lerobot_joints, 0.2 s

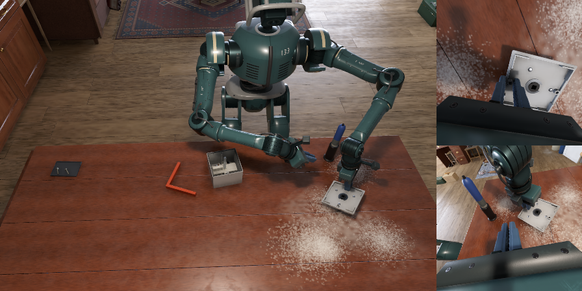R joints 67 13 -67 78 -77 60 -48, 480 129 176, -13 81 -57, 99 16 0, 4. L joints 94 44 -117 90 -102 68 101, 529 296 45, 16 19 -97, 77 -63 1, 17. Torso joints 344. Base. Camera 1185 -261 1121, -64 3 -77, 6 100 -1
{"right_j1.pos": 67.2, "right_j2.pos": 13.1, "right_j3.pos": -67.3, "right_j4.pos": 77.8, "right_j5.pos": -76.7, "right_j6.pos": 60.1, "right_j7.pos": -48.3, "right_grip.pos": 3, "left_j1.pos": 94.2, "left_j2.pos": 44.4, "left_j3.pos": -117.1, "left_j4.pos": 89.9, "left_j5.pos": -102.2, "left_j6.pos": 67.6, "left_j7.pos": 100.9, "left_grip.pos": 15, "t1.pos": 343.7, "forward.pos": 0.0, "left.pos": 0.0, "turn_left.pos": 0.0}

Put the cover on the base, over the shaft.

{"right_j1.pos": 66.6, "right_j2.pos": 14.4, "right_j3.pos": -66.7, "right_j4.pos": 79.1, "right_j5.pos": -75.9, "right_j6.pos": 59.6, "right_j7.pos": -46.2, "right_grip.pos": 6, "left_j1.pos": 95.0, "left_j2.pos": 44.6, "left_j3.pos": -116.9, "left_j4.pos": 90.4, "left_j5.pos": -101.8, "left_j6.pos": 68.7, "left_j7.pos": 100.9, "left_grip.pos": 0, "t1.pos": 343.6, "forward.pos": 0.0, "left.pos": -0.1, "turn_left.pos": 0.0}
